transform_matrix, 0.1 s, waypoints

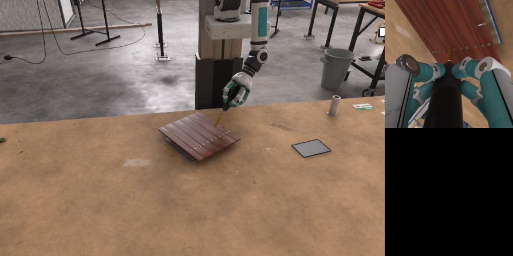R 552 -92 178, 36 -58 -73, 81 59 -8, 27, tips 0 -22 145, 19 -6 145, 12 17 144, -13 18 145, -22 -7 145. Base. Camera 1742 -428 864, -82 11 -56, 14 99 0
matrix: -0.473 0.806 0.355 0.552 0.561 0.587 -0.584 -0.092 -0.679 -0.077 -0.730 0.178; gripper: 0.027; thumb: 0.000 -0.022 0.145; index: 0.019 -0.006 0.145; middle: 0.012 0.017 0.144; ring: -0.013 0.018 0.145; little: -0.022 -0.007 0.145
base: 0.000 0.000 0.000

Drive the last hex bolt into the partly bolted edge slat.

matrix: -0.760 0.518 0.392 0.533 0.165 0.738 -0.654 -0.065 -0.628 -0.433 -0.647 0.165; gripper: 0.013; thumb: -0.001 -0.001 0.132; index: -0.007 0.001 0.127; middle: -0.004 -0.004 0.128; ring: 0.003 -0.009 0.123; little: 0.009 0.001 0.124
